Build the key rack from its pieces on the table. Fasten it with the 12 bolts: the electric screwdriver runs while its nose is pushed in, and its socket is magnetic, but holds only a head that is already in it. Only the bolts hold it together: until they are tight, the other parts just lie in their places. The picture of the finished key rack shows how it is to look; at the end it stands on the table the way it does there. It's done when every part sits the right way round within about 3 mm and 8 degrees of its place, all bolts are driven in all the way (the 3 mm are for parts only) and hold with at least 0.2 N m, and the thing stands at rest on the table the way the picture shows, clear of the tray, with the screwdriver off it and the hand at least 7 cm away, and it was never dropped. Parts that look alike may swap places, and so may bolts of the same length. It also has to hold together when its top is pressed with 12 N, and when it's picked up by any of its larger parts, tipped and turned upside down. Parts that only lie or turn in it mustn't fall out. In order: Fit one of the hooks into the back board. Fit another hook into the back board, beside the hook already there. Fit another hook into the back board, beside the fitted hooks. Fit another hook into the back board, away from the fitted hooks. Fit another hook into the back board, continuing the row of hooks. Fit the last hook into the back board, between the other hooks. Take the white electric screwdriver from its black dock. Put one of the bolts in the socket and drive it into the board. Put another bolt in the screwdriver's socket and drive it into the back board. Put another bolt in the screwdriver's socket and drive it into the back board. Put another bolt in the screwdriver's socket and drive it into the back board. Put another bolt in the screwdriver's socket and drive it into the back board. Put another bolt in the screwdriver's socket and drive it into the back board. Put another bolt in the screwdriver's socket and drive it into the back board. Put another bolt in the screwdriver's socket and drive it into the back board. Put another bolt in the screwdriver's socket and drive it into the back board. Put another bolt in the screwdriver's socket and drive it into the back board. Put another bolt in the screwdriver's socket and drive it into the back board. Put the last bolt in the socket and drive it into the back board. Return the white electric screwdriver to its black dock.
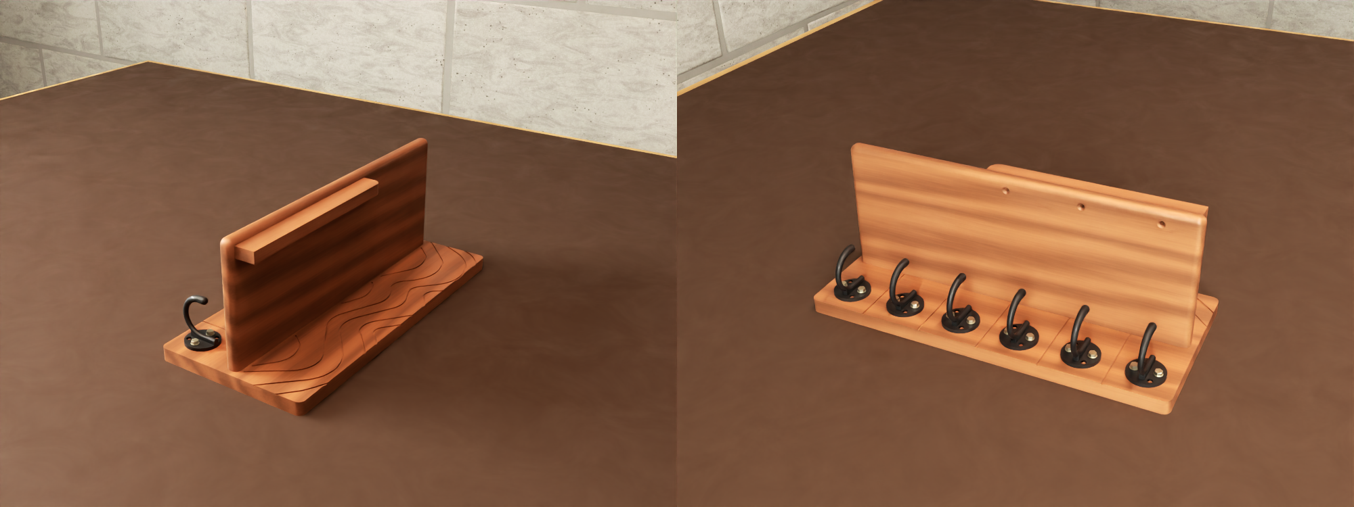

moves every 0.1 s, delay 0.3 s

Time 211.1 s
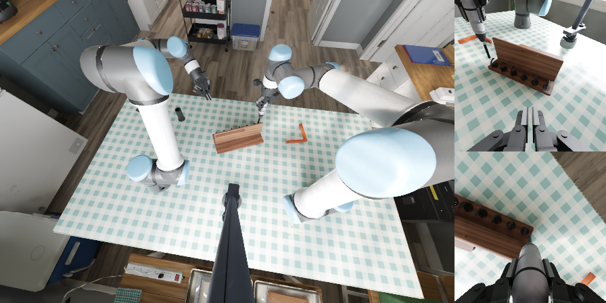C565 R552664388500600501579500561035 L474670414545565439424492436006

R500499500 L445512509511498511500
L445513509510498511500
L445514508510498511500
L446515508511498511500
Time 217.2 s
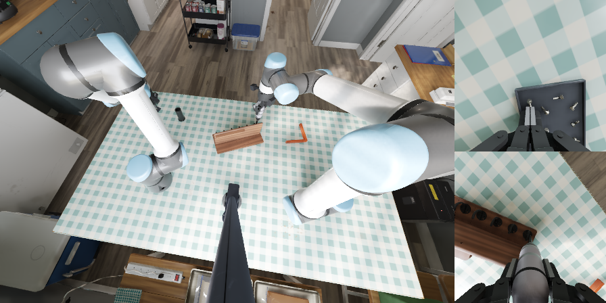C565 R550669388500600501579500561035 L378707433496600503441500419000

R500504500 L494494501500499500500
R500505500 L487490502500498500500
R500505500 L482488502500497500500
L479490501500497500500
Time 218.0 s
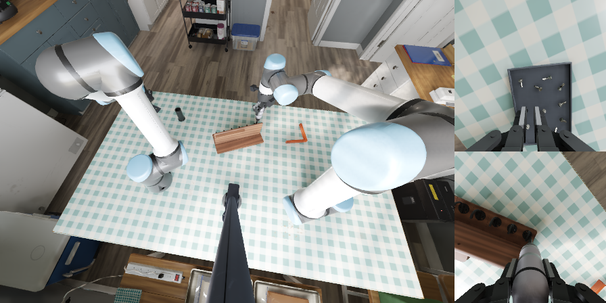C565 R550671388500600500579500561035 L369703433496600503445500417010

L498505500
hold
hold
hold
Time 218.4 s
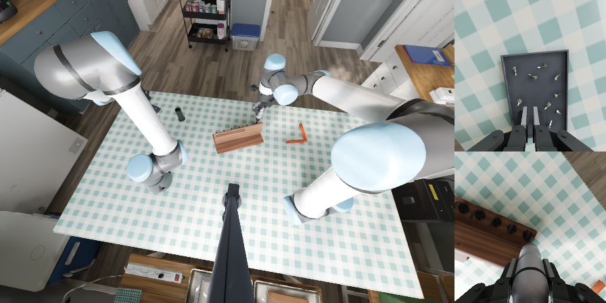C565 R550671388500600500579500561035 L365704434496600503447500415005

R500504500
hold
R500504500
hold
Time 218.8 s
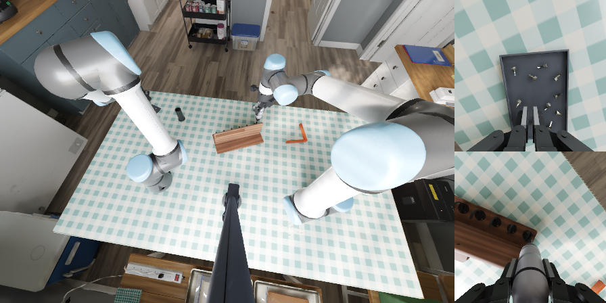C565 R550671388500600500579500561035 L365704434496600503447500415005

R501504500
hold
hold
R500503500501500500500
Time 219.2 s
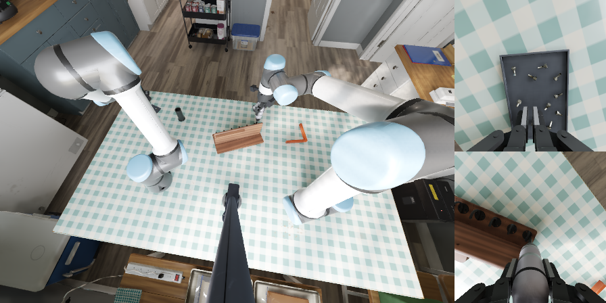C565 R550671388500600500579500561035 L365704434496600503447500415005

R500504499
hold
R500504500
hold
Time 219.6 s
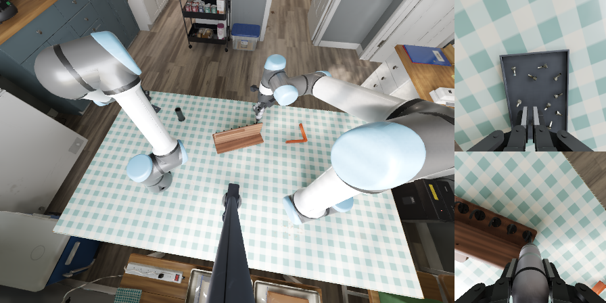C565 R550671388499600500579500561035 L365704434496600503447500415005

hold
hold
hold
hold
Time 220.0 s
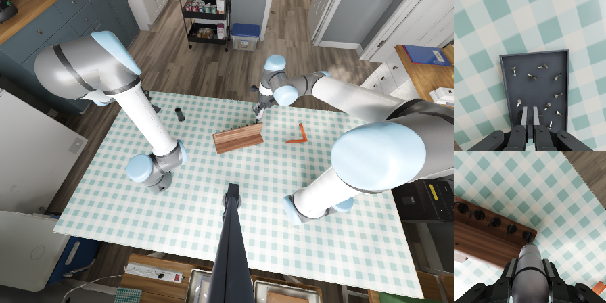C565 R550672388499600501579500561035 L365704434496600503447500415005

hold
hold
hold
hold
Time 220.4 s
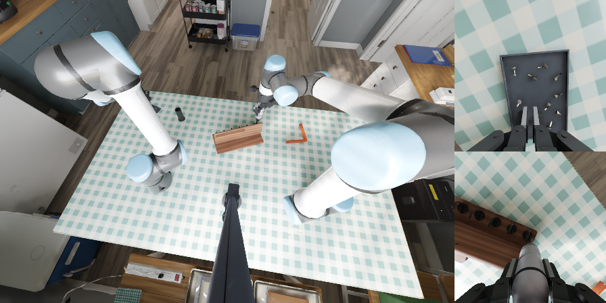C565 R550672388499600501579500561035 L365704434496600503447500415005

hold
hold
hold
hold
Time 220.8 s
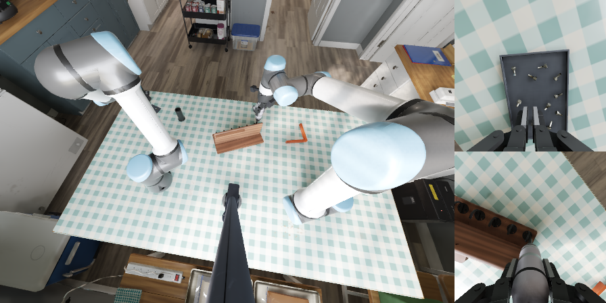C565 R550672388499600501579500562035 L365704434496600503447500415005

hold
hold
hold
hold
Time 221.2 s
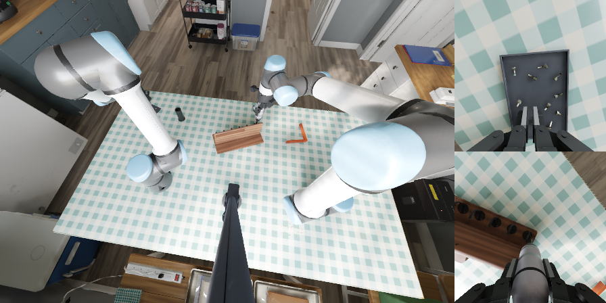C565 R550672388499600501579500562035 L365704434496600503447500415005

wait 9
L499497500
L498493501
L495485501499500499500
L493477501
L491469502499500498500
L489465503499500498500
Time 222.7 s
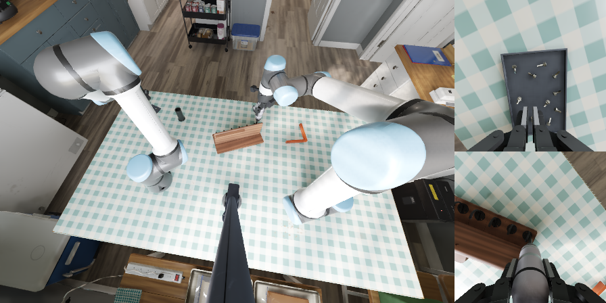C565 R550672388499600501579500561035 L365702434496600503447500415005

L488467503499500498500
L489471503498500498500
L491479502
L495486501
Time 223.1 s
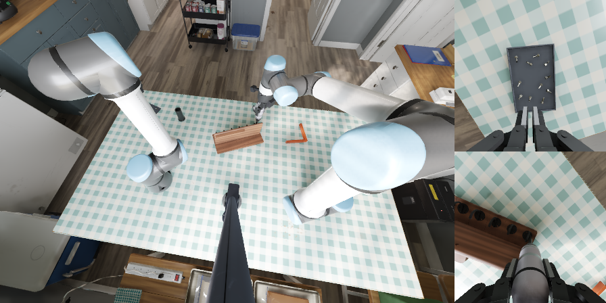C565 R550672388499600501579500561035 L360689435498600502447501415005

L497493500
hold
hold
hold
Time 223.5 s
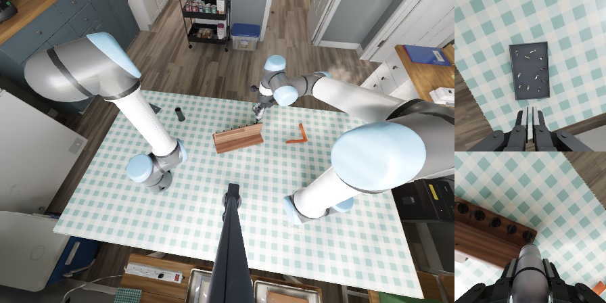C565 R550672388499600501579500561035 L357680436500600500447500415005

hold
hold
hold
hold
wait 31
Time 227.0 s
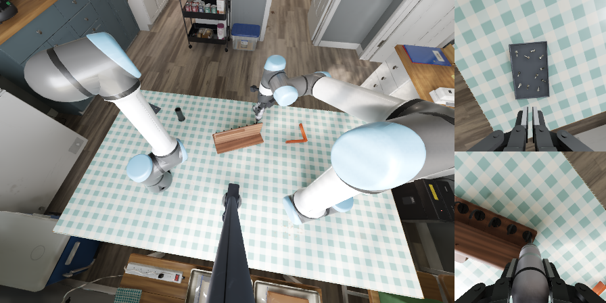C565 R550672388499600501579500561035 L357680436500600500447500415005

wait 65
L500501501
L500505502500502500500
L500511502501503500500
L500521503501505501500
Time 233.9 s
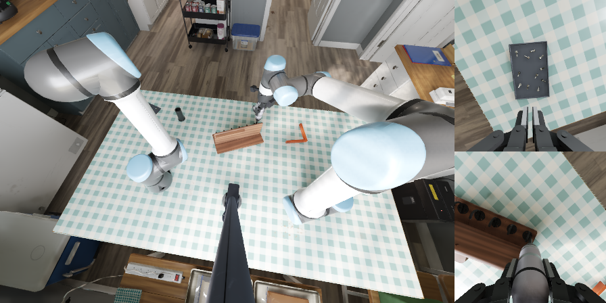C565 R550672388499600501579500561035 L357680436500600500447500415005

L500529504501508502500
L500536504501509502500
L499537503502508502500
L499533502502506502500
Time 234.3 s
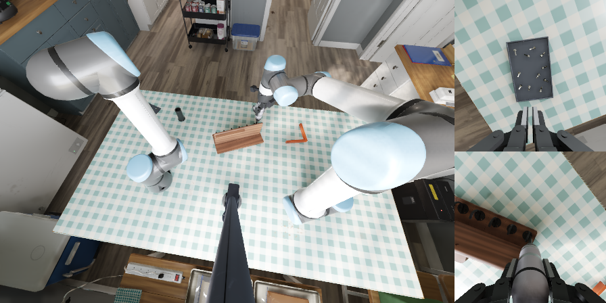C565 R550672388499600501579500561035 L357687437499600501442500419005

L498523502502504502500
L499515501
L499508500
L500503500500500500500
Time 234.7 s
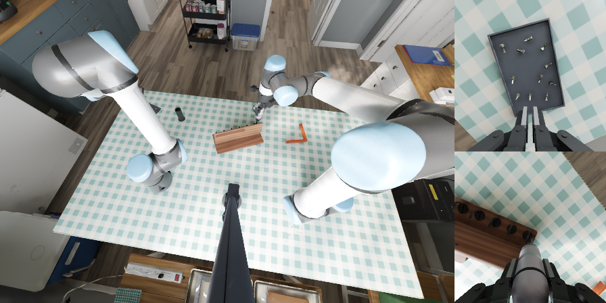C565 R550672388499600501579500561035 L356701438497600503433500426005

hold
hold
hold
hold
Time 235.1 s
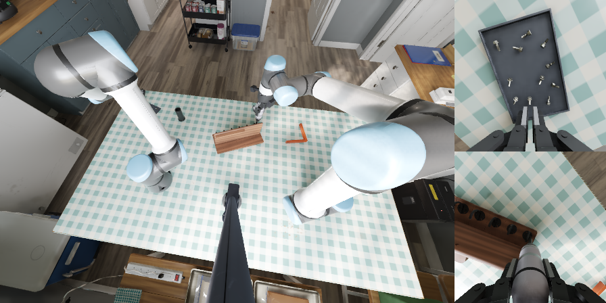C565 R550672388499600501579500561035 L356704438496600504432500426005

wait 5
L500501500
L500503500
L501505500500501500500
L501506499
L501506500
L500505500
L500504500
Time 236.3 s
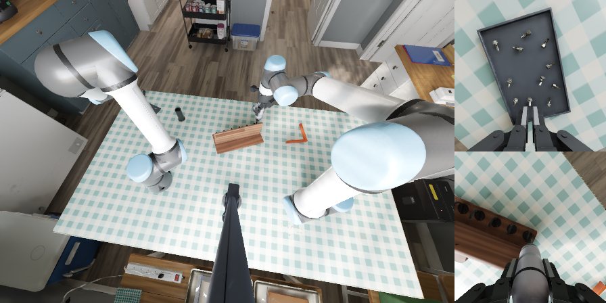C565 R550672388499600501579500561035 L356706438496600504432500427005

L500503500
hold
hold
L500500500500500500495
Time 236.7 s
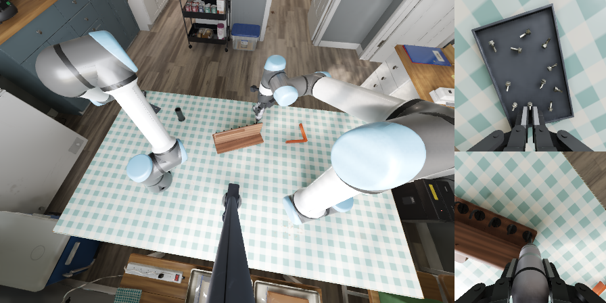C565 R550672388499600501579500561035 L356708438496600504432500427005

hold
hold
hold
hold
hold
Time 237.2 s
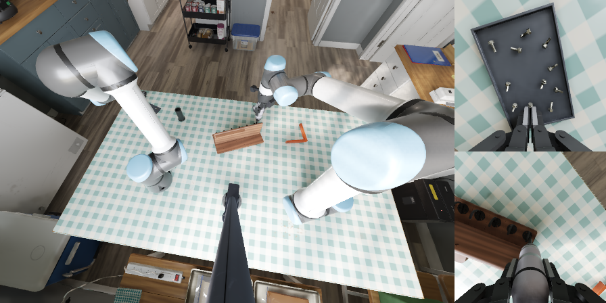C565 R550672388499600501579500561035 L356708438496600504432500427002

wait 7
L500498500
L501494500
L504488499500499499500
L508484497500499498500
L515479495500498497500
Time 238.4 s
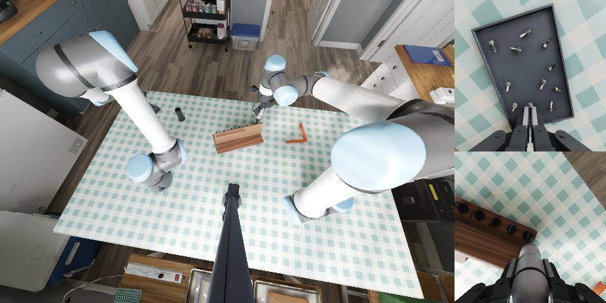C565 R550672388499600501579500561035 L357707438496600504432500427002

L523477492500497495500
L532476490500496493500
L541478488500494491500
L546481485500494490500
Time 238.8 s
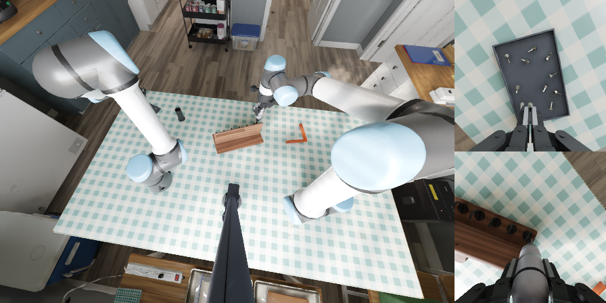C565 R550672388499600501579500561035 L362700436499600504434503425002

L548482484500494489500
L549483484499494489500
L550482484499494489500
L550483484499493489500
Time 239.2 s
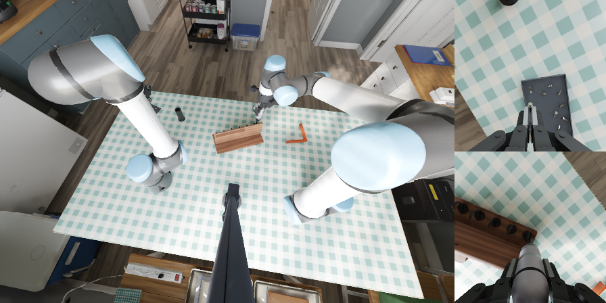C565 R550672388499600501579500561035 L379690430511599505441511420002

L550485483499493489500
L550486483499494489500
L552487483499494489500
L551488483498494489500
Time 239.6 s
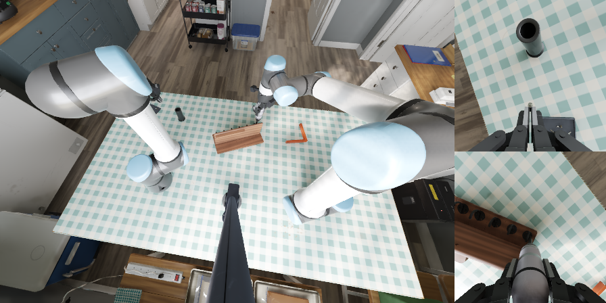C565 R550672388499600501579500561035 L401683423526596506452518414002

L552489483498495488500
L552490483498495488500
L552490482497494488500
L551490482497494489500
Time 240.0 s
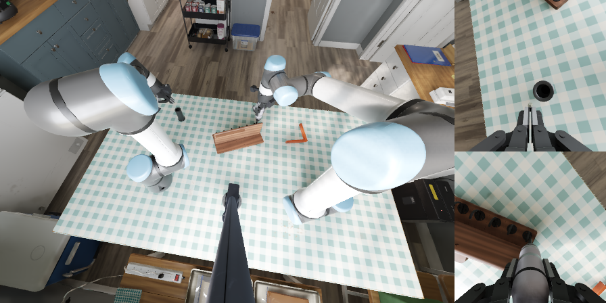C565 R550672388499600501579500561035 L423677415539592507463523410002

L552491482497495489500
L551492483498495489500
L551494483497495488500
L553495483497495488500
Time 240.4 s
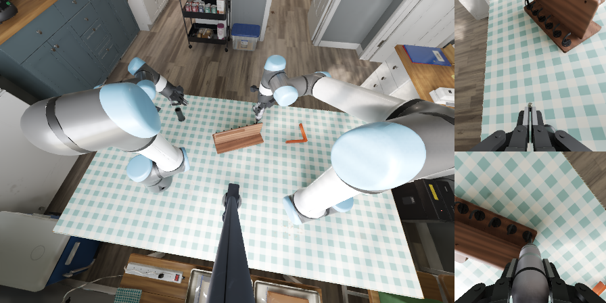C565 R550672388499600501579500561035 L445673407552585508475524406002

L554496482497495488500
L553496481497495488500
L551497482496495488500
L551498483496496489500
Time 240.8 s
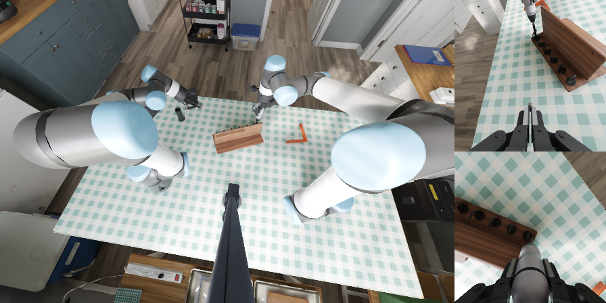C565 R550672388499600501579500561035 L468670399564576508485523404002

L553499484496496489500
L553500483496496488500
L552501483496496487500
L552502482496496487500
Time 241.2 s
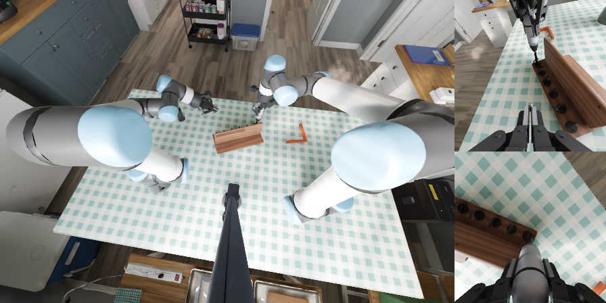C565 R550672388499600501579500561035 L490669391574566508495518402002

L552503482495497488500
L552505481495497488500
L551508482495497488500
L544510484496498488500
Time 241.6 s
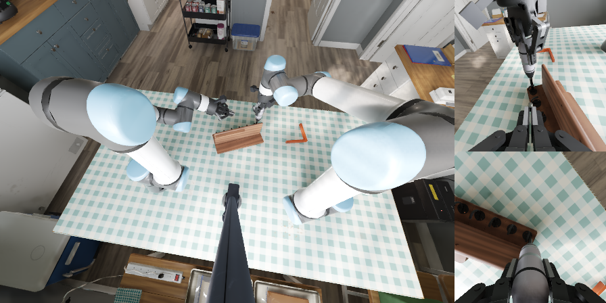C565 R550672388499600501579500561035 L513669384583555509504511401002

L537512486496499490500
L528511489497499492500
L520510493498499494500
L510508497
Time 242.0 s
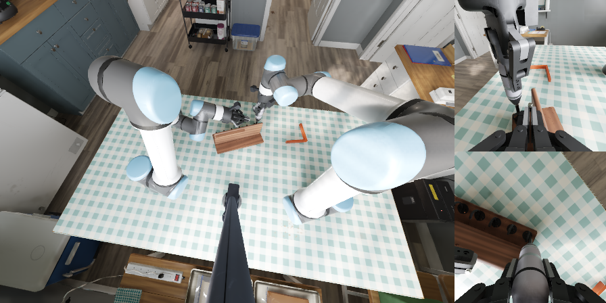C565 R550672388499600501579500561035 L533673376590543509508503400002

L503505500
hold
hold
hold
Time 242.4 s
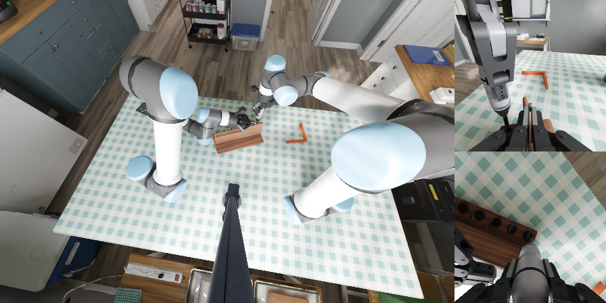C565 R550672388499600501579500561035 L540676373592537509510500400002

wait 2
L500501500
L500502500
L500502500
L500502500
L500502500
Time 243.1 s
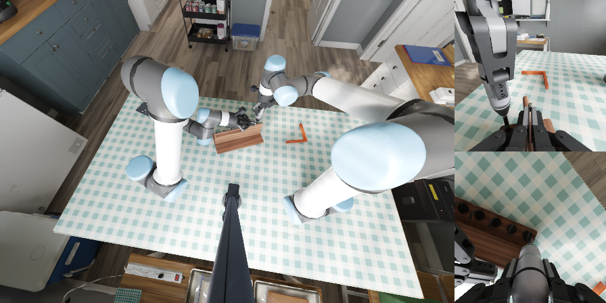C565 R550672388499600501579500561035 L540677373592537509510500400002

L500502500
L500502500
L500502500
R500499500500500500500 L500500500
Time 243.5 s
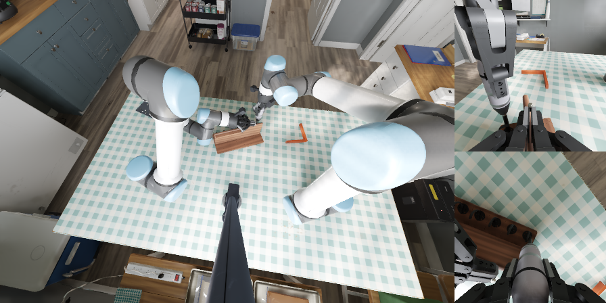C565 R550672388499600501579500561035 L540678373592537509510500400002

hold
hold
hold
hold
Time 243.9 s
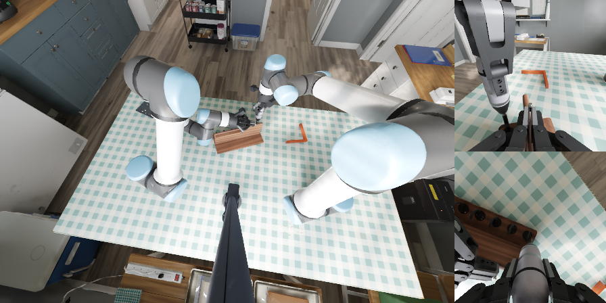C565 R550671388499600501579500561035 L540678373592537509510500400002

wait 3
R500499500
R500497500 L500501500
R500493500
R501488500
R501482500
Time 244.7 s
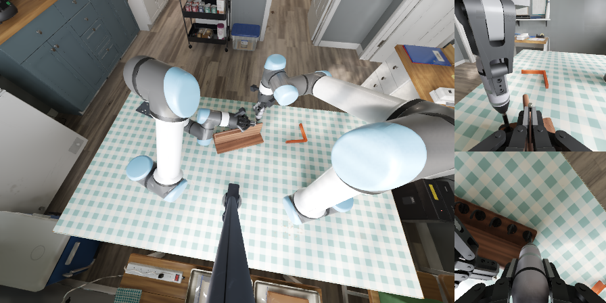C565 R550671388499600501579500561035 L540678373592537509510500400002

R500477499
R500474500
R500476500
R500482500
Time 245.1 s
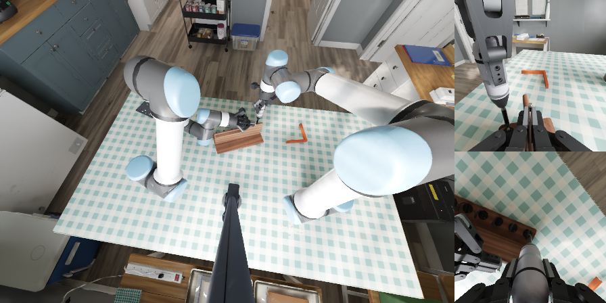C565 R550666388499600501579500561035 L540678373592537509510500400002

R500489500
R500495501
hold
R500499500
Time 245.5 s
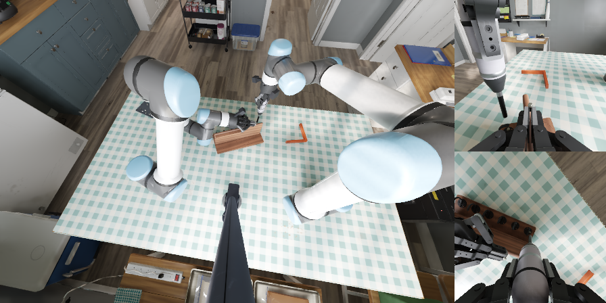C565 R550657388499600501579500561035 L540678373592537509510500400002

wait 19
R498496499 L499499500
R495491497500501500500 L497497500500500500500
R490484495500502500500 L492493499500500498500
R486479493500502500500 L486491499500500497500
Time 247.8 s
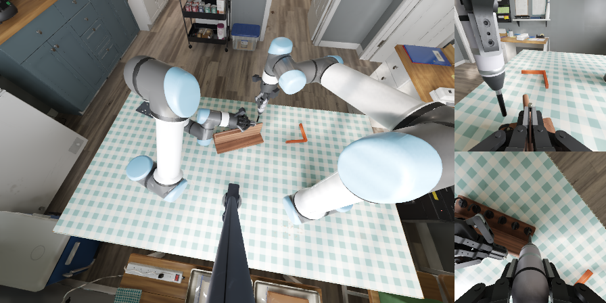C565 R550656388499600501579500561035 L540678373592537509510500400002

R481471489500503500500 L478490500501500495500
R477465486500504500500 L473491500501501494500
R473462485500505500500 L472492499501501494500
R471463486500505500500 L474494500500501495500
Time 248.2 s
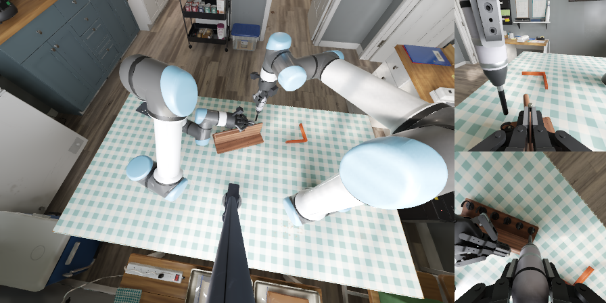C565 R546650386499600501580500560035 L536675373593535509510500400002

R473469487499504500500 L481496500500500496500
R476476488499503501500 L488498500500500497500
R482484491499503501500
R487491494 L499500501
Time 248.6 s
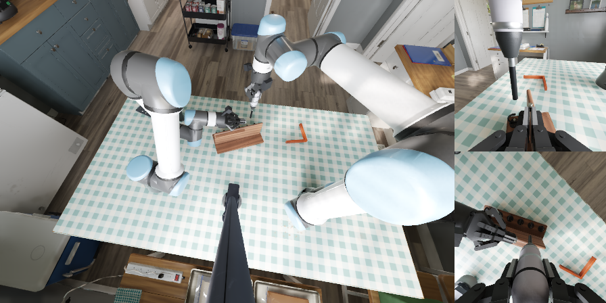C565 R535635380500600502584499554035 L524672373596527509510500400002

R493497497500501500500
R497501498
hold
hold
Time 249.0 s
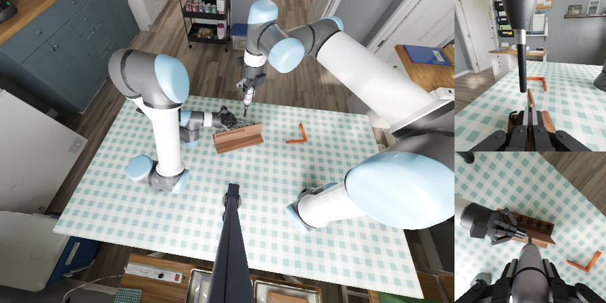C565 R526628376499600500586500550035 L521671373596525509510500400002

hold
hold
hold
hold
hold
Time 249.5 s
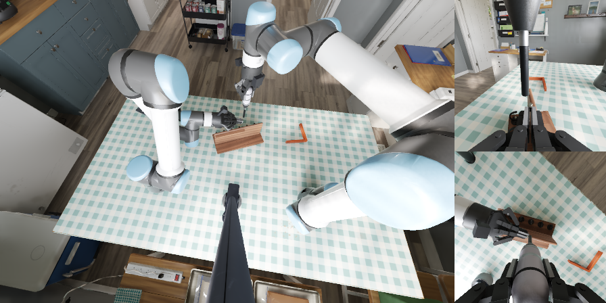C565 R526628375499600501587500550035 L521671373596525509510500400002

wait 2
R499499500
R498501498
R498503497
R498504496
R498504496
R498503497500499500500 L499499500
R499503499500498500500
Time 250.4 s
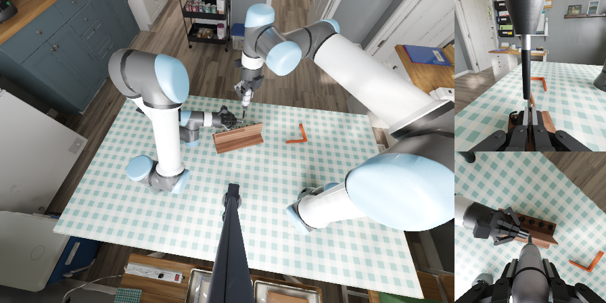C565 R525629374499600501587500550035 L521671373596525509510500400002

R499502499500497500500 L500500500
R500501499500497500500
R501500499500497501500
R502499500499497501500
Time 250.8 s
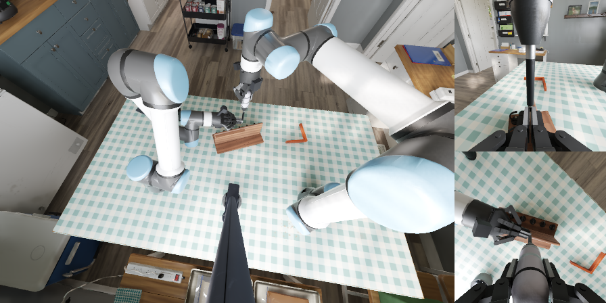C565 R524631373499600501586500552035 L521671373596525509510500400002

R501499501499497500500
R500499502500497500500
R499500501500498500500
R499500500500500500500
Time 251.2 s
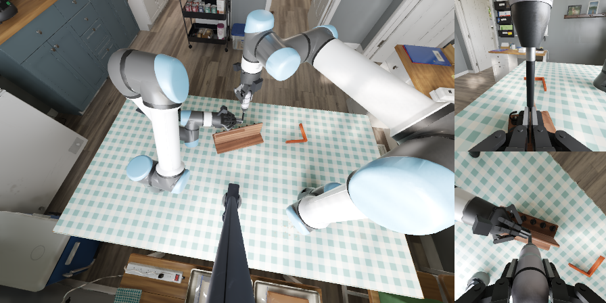C565 R525631373499600501583501556035 L521671373596525509510500400002

R499500500500505500500
R500500499500510500500
R500501500500513500500
R500500500500512500500
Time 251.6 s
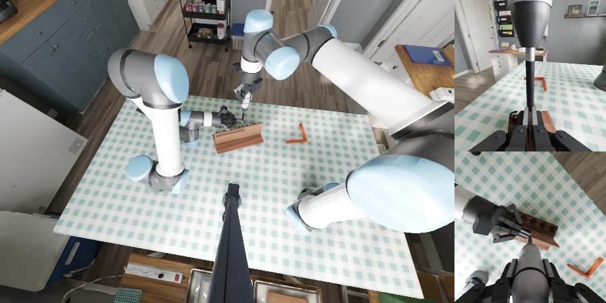C565 R524632373499600501582500557035 L521671373596525509510500400002

R500500500500507500500
L500499500501500499500
hold
hold
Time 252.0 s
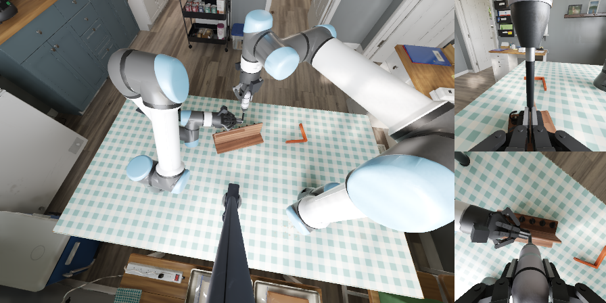C565 R524632373499600500591500542035 L521671373596525509510500400002

hold
R501500500500501500500
R502499500500503500500
R502499501500505500500
R500499501500506500500
